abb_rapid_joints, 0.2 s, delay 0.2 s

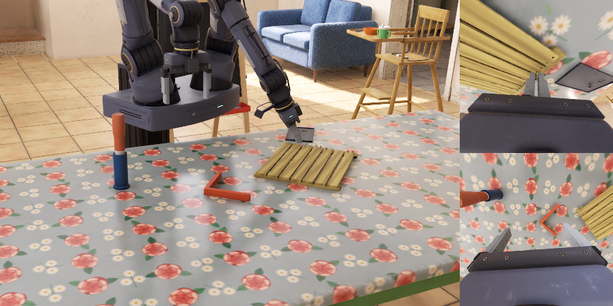R joints 16 15 2 93 -21 69 13, 433 -372 1022, 0 0 -100, 34 94 0, 110. L joints -55 72 -45 98 0 26 80, 503 88 802, 27 34 -90, -76 65 2, 6. Torso joints 508. Base. Camera 1514 -1470 1446, -60 72 -36, 76 65 2
T_ROB_R: MoveAbsJ [16.1,14.5,2.1,92.8,-21.3,68.7,12.7], vmax, fine, tool0;
T_ROB_R: g_MoveTo 109.9;
T_ROB_L: MoveAbsJ [-54.6,72.2,-45.2,97.7,0.4,26.4,79.8], vmax, fine, tool0;
T_ROB_L: g_MoveTo 6.2;
Set_torso [508.3];
Set_base [0.0,0.0,0.0];

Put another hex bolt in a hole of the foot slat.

T_ROB_R: g_MoveTo 110.0;
T_ROB_L: MoveAbsJ [-54.6,72.4,-45.0,97.8,0.5,26.0,79.8], vmax, fine, tool0;
T_ROB_L: g_MoveTo 0.2;
Set_base [0.1,0.0,0.0];
